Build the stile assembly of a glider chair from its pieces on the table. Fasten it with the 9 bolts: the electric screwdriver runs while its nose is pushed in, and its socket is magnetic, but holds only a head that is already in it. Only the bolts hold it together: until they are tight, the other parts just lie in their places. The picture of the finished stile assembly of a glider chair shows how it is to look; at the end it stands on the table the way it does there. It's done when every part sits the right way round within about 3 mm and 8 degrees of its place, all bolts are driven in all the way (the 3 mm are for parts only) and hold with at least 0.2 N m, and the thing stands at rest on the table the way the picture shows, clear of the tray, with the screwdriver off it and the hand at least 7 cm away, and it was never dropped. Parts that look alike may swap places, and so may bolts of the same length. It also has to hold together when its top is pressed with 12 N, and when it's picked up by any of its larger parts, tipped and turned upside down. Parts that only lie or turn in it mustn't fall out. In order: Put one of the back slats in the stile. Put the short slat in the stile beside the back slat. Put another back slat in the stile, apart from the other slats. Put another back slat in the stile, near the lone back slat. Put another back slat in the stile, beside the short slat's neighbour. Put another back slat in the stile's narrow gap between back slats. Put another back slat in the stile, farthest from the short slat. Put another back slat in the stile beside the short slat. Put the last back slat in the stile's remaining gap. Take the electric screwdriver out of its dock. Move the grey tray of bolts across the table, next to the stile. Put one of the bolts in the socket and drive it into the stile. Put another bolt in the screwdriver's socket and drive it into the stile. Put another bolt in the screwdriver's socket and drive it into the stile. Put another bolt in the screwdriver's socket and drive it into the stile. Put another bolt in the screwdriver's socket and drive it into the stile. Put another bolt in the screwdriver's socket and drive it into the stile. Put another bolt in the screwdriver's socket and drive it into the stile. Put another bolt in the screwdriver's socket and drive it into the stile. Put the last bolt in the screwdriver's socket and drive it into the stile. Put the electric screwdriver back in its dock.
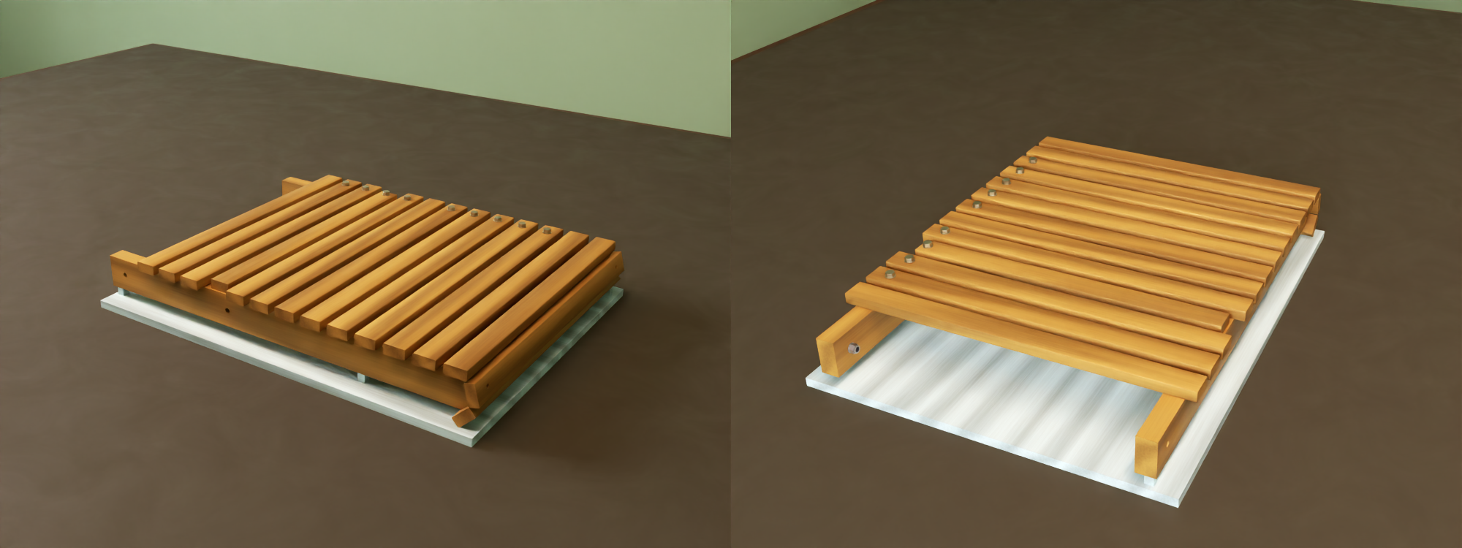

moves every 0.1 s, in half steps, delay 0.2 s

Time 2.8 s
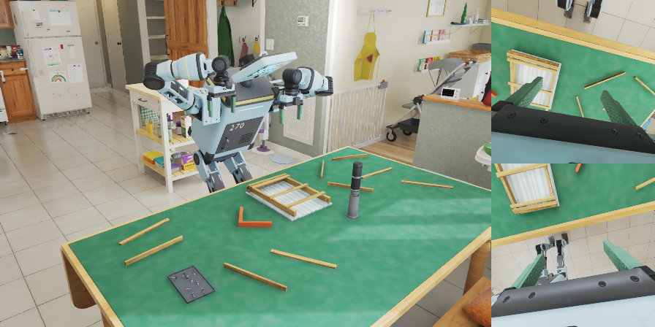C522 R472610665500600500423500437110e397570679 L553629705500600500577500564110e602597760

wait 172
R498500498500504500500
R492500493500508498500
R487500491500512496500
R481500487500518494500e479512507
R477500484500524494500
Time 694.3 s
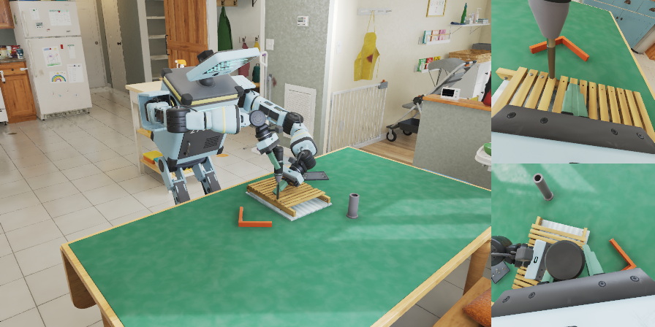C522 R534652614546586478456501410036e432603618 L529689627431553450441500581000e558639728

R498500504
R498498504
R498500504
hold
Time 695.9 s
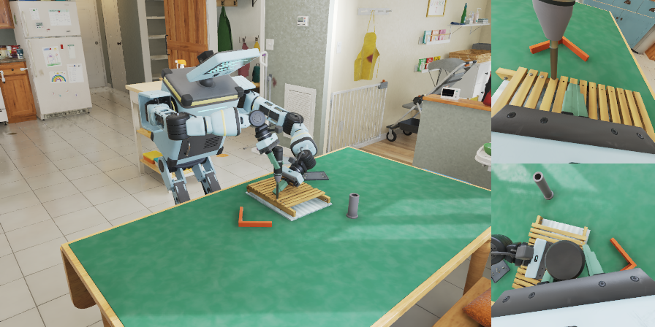C522 R533652615546586478456501410036e432610617 L529689627431553450441500581000e559639728

hold
R500500500
hold
hold
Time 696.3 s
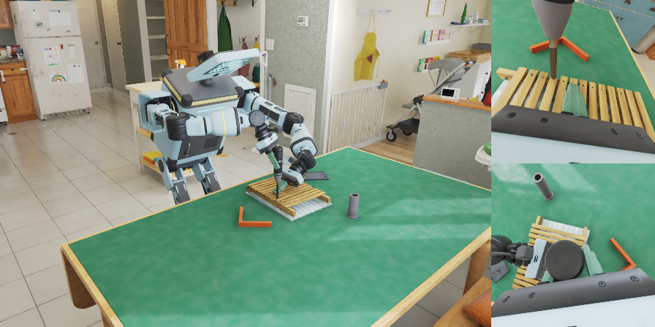C522 R533652615546586478456501410036e432610617 L529689627431553450441500581000e559639728

hold
hold
hold
hold
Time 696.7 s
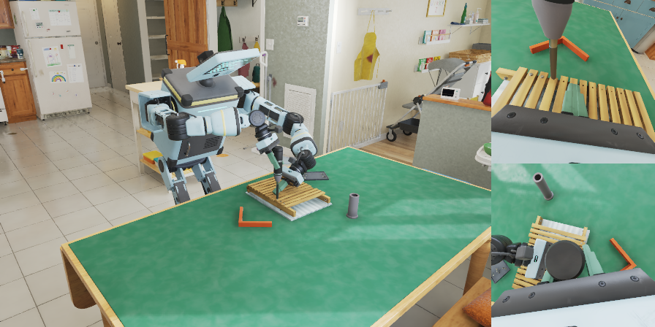C522 R533652615546586478456501410036e432610617 L529689627431553450441500581000e559639728

hold
R500506498
R502510498
R502512498
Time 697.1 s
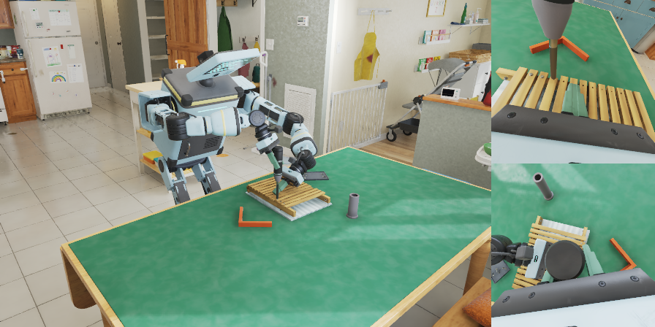C522 R533652615546586478456501410036e432610617 L529689627431553450441500581000e559639728

R502512498
R500514498
R500512498
R500514498
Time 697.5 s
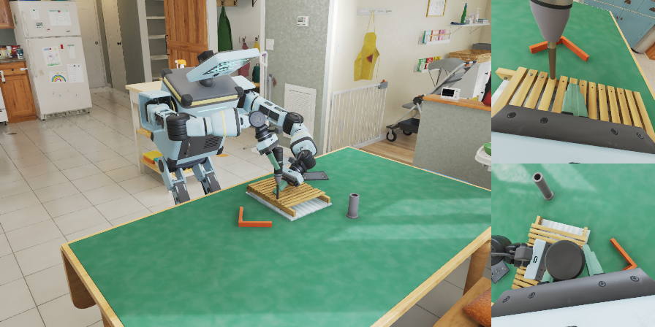C522 R534653615546586478456501410036e432610617 L529689627431553450441500581000e559639728

hold
R500516498
hold
R500518498
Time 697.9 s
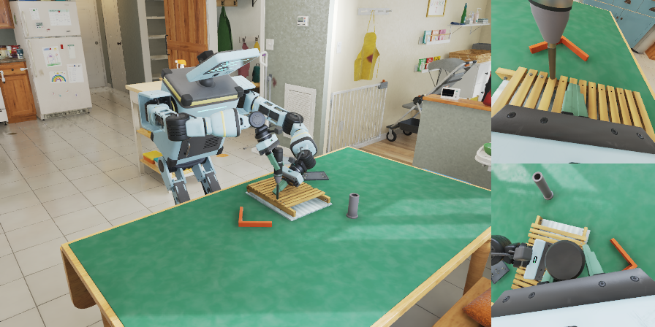C522 R533653615546586478456501410036e432611617 L529689627431553450441500581000e559639728

hold
hold
hold
hold
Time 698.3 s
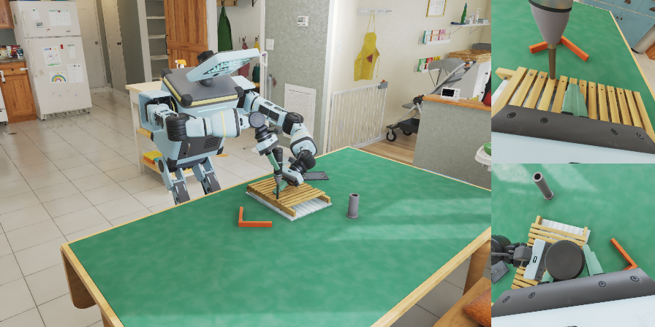C522 R533653615547586478456501410036e432611617 L529689627431553450441500581000e559639728

R502518498
hold
hold
hold
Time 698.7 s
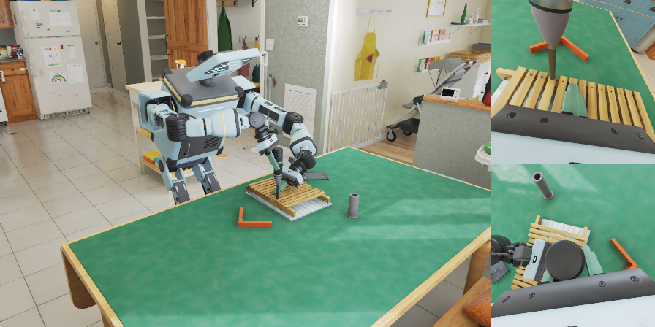C522 R533653615546586478456501410036e432611617 L529689627431553450441500581000e559639728

R500518498
hold
hold
hold
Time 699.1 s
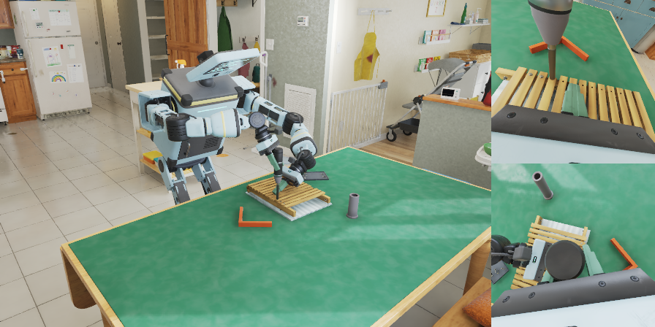C522 R533653615546586478456501410036e432611617 L529689627431553450441500581000e559639728

hold
R500518498
hold
hold
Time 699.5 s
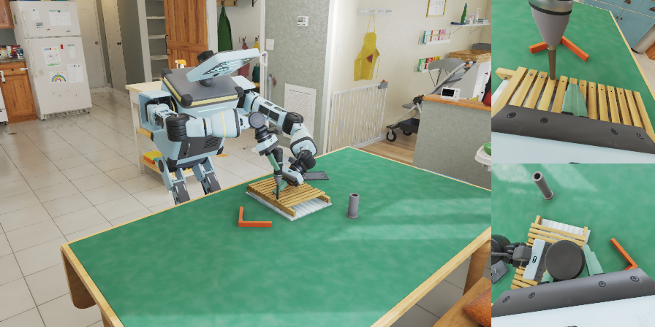C522 R533654615547586478456501410036e432611617 L529689627431553450441500581000e559639728

hold
R502518498
hold
R500518498
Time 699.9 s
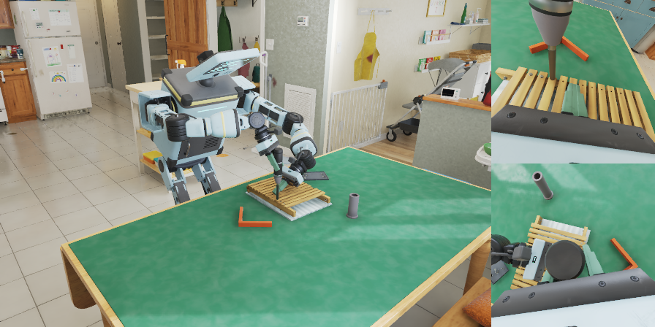C522 R533654615547586478456501410036e432611617 L529689627432553450441500581000e559639728

hold
hold
hold
R502518498
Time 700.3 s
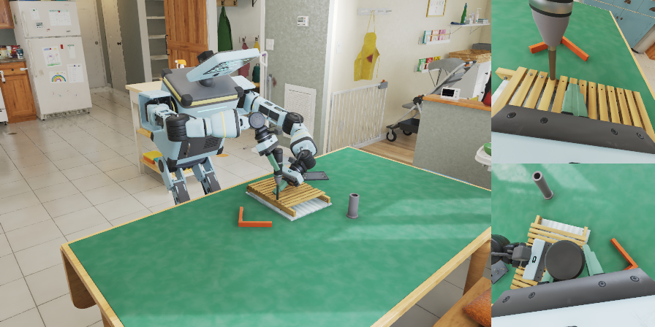C522 R533654615547586478456501410036e432611617 L529689627432553450441500581000e559639728

hold
R500518498
hold
R500518498
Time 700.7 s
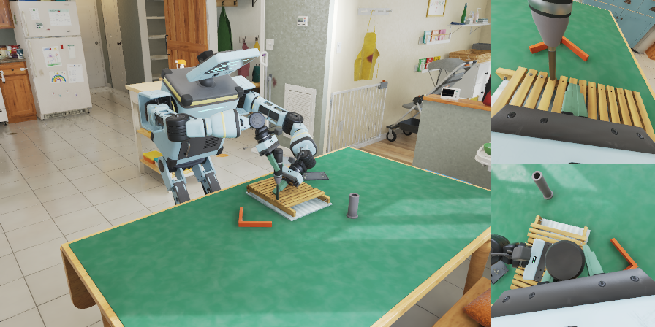C522 R533654615546586478456501410036e432611617 L529689627432553450441500581000e559639728

hold
hold
R502520498
hold
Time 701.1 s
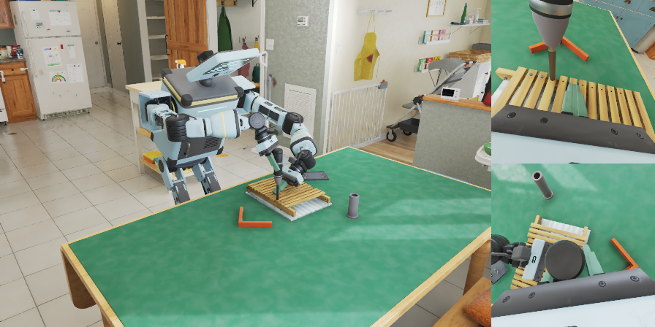C522 R533654615547586478456501410036e432611617 L529689627432553450441500581000e559639728

R500518498
hold
hold
hold
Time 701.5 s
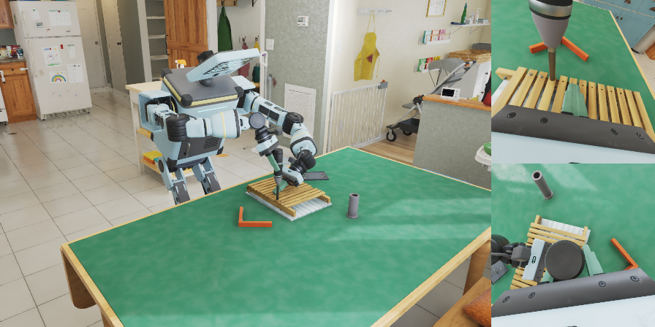C522 R533654615547586478457500410036e432611617 L529689627432553450441500581000e559639728

hold
Re502516502
hold
hold
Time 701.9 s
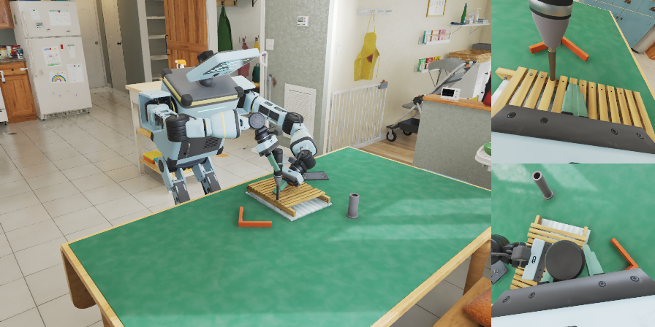C522 R533654615547586478456501410036e432612617 L529689627432553450441500581000e559639728

hold
hold
hold
hold
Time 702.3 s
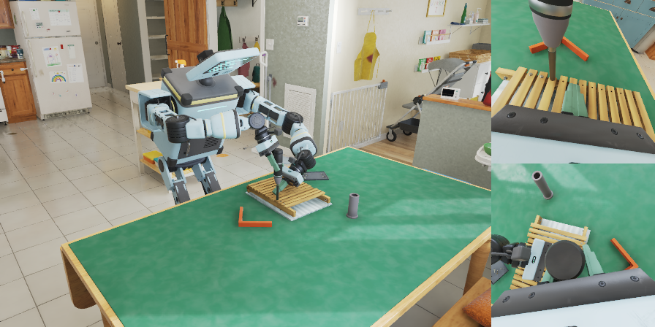C522 R533654615547586478456501410036e432613617 L529689627432553450441500581000e558639728

hold
hold
hold
hold
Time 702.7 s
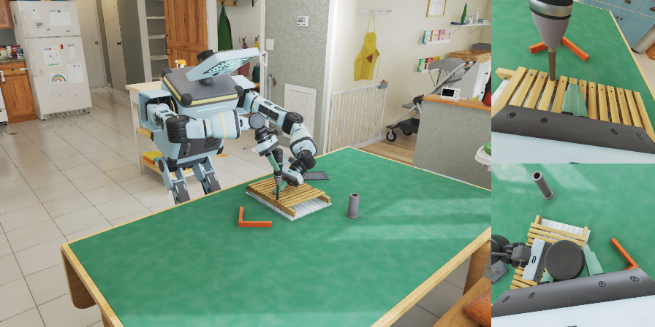C522 R533654615547586478456501410036e432613617 L529689627431553450441500581000e558639728

hold
hold
hold
hold
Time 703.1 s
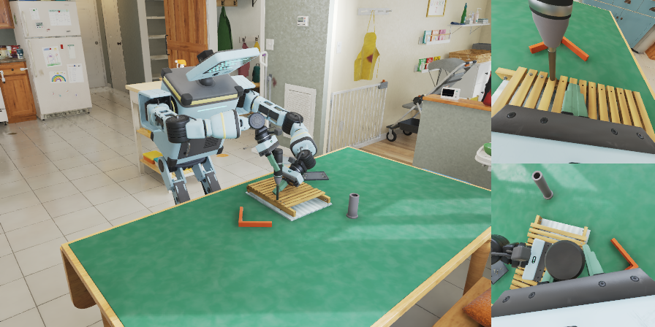C522 R533654615547586478456501410036e432613617 L529689627432553450441500581000e558639728

hold
hold
hold
hold
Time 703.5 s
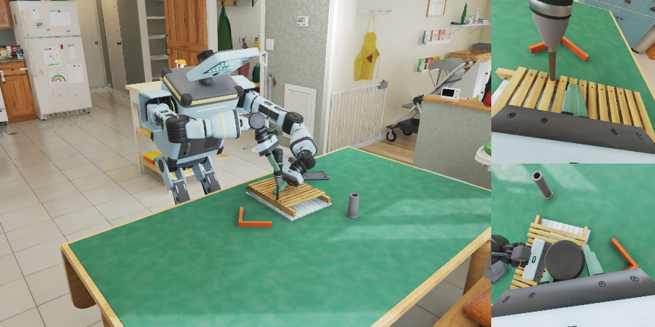C522 R533654615547586478456501410036e432613617 L529689627432553450441500581000e558639728

hold
hold
hold
hold
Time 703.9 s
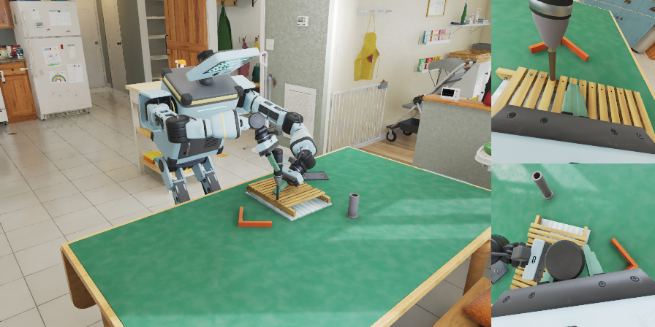C522 R533654615547586478456501410036e432613617 L529689627432553450441500581000e558639728

hold
hold
hold
hold
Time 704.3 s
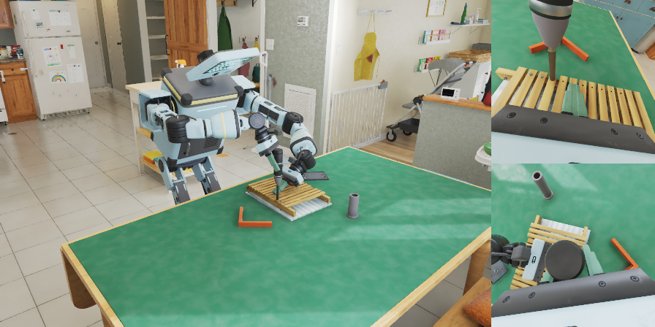C522 R533654615547586478456501410036e432613617 L529689627432553450441500581000e558639728

hold
hold
hold
hold
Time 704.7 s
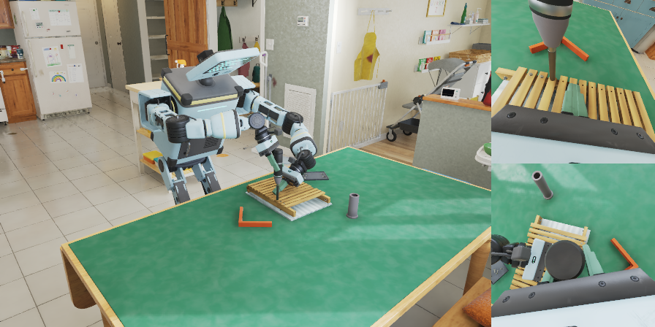C522 R533654615547586478456501410036e432613617 L529689627432553450441500581000e558639728

hold
hold
hold
hold
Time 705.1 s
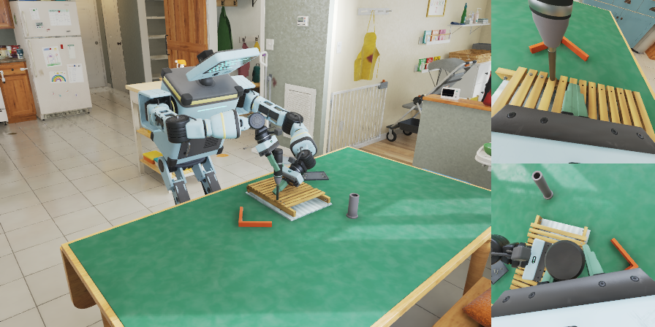C522 R533654615547586478456501410036e432613617 L529689627432553450441500581000e558639728

hold
hold
R500516498
R500512498
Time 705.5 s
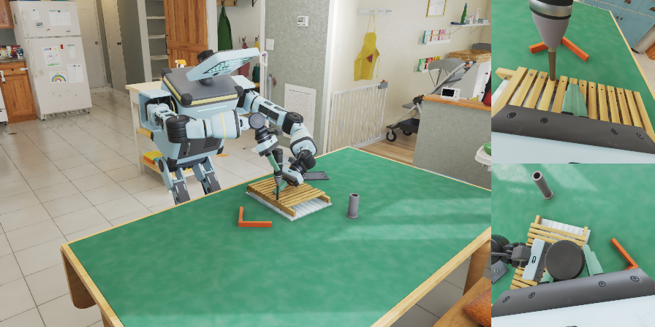C522 R533654615547586478456501410036e432613617 L529689627432553450441500581000e558639728

R500504498
R500496498
R500486498
R500474498
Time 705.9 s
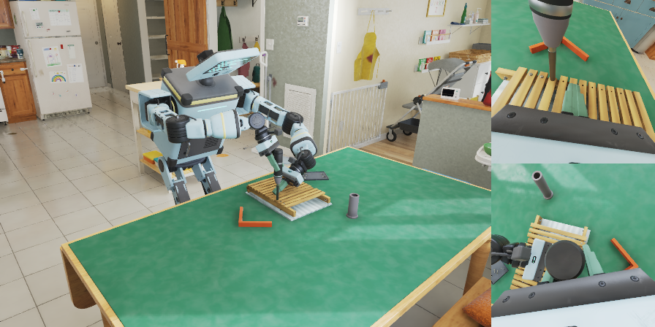C522 R533654615547586478456501410036e432612617 L529689627431553450441500581000e558639728

R500452498 L500502502
R500438500 L500500504
R498444500 L506490506
R500450500 L511478509500500498514
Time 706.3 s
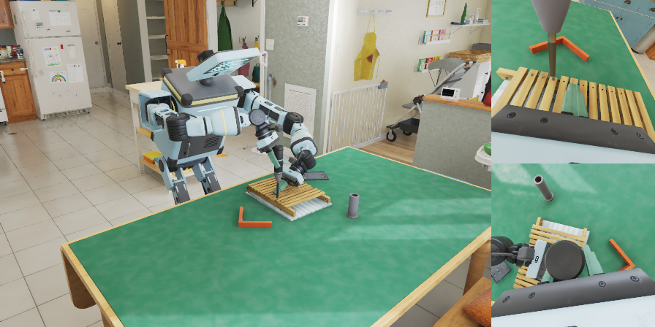C522 R534649614546586478456501410036e432609618 L529689627431553450441500581000e559639728

R500466500 L521462516500500498506
R500482502 L524452526500502494507
L533448543501504488500
L536450557503508480519
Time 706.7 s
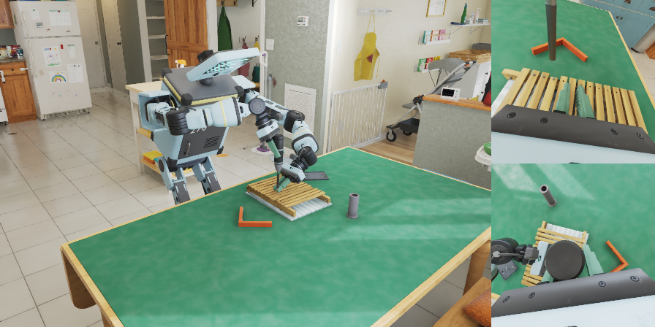C522 R534639614546586478456501410036e433604618 L532683629432554450441501581004e563634732

L541454569504510472500
L542458577506514468517
L546462584506516466500
L546470586506516466506e520442560
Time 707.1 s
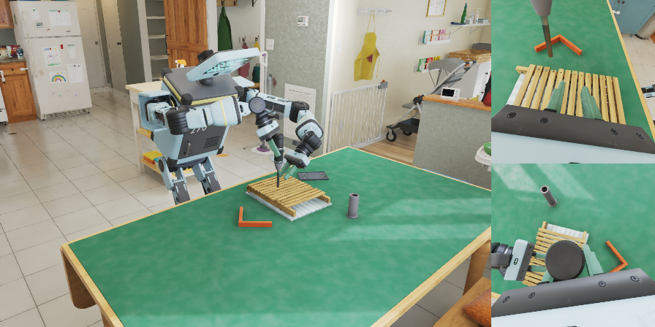C522 R534638614546586478456501410036e433604618 L540672642440566455447509584037e570622745

L548484590509518465500
L547494592511520465500
L549508594513520465500
L551512592513520465500
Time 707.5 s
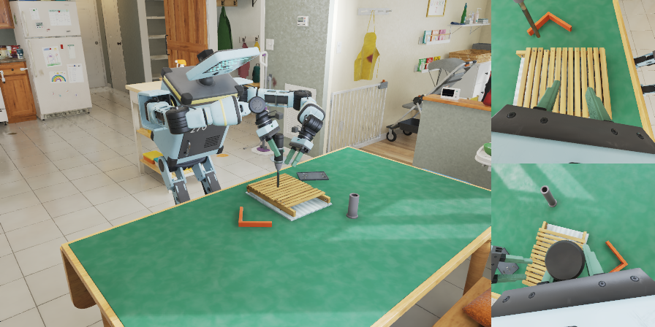C522 R534638614546586478456501410036e433604618 L550667661454582465461516590049e574611758

R500496500 L551522592512522467500
L551532592512522469500e502488552
L550544588514520471500
L546552582514520473500
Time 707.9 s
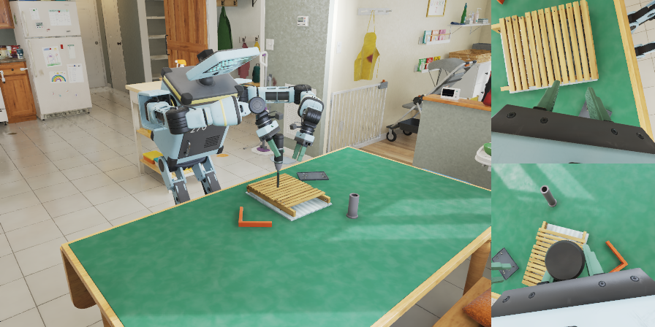C522 R534638614546586478456501410036e433604618 L561670681472594479479515597049e575608770

L546558578514520475500
L543564575516518475500
L537562565514516479500
L528558552511512483500
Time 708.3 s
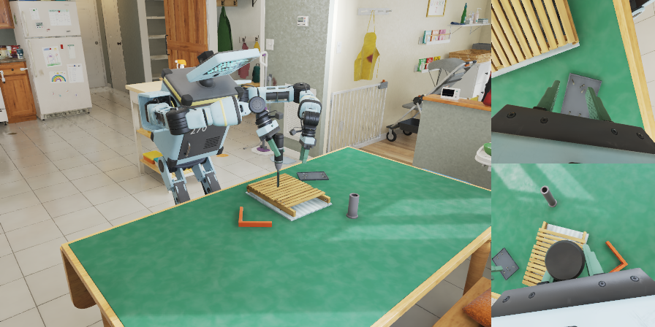C522 R534638614546586478456501410036e433604618 L571682699489599492496508600049e574610779

L517554535507508488500e500508506
L509546521504506494500
L503532508
L502520504500500498500
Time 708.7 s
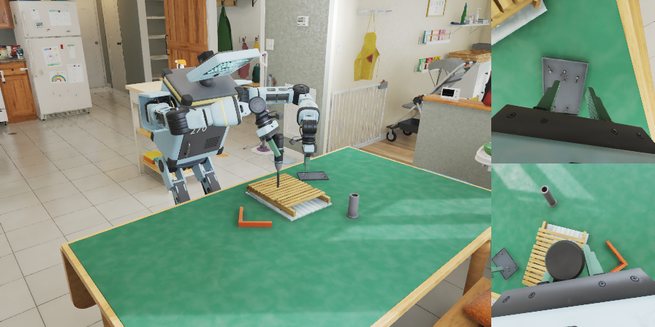C522 R534638614546586478456501410036e433605618 L576694709499600499505501600049e574613781

hold
L500502500
hold
hold
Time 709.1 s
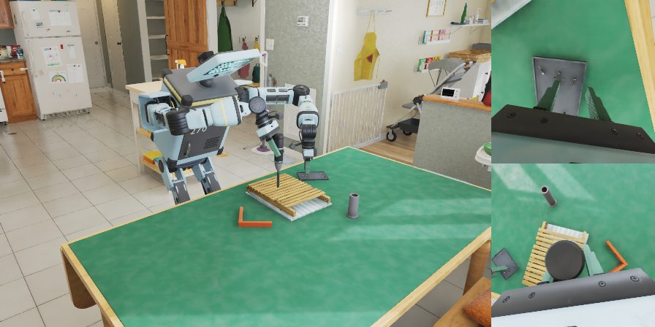C522 R534638614546586478456501410036e433605618 L577698709500600500505500600049e574614781

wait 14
L500500502500500500460
L500502502500500500460
L500502502502500500464
L500504500
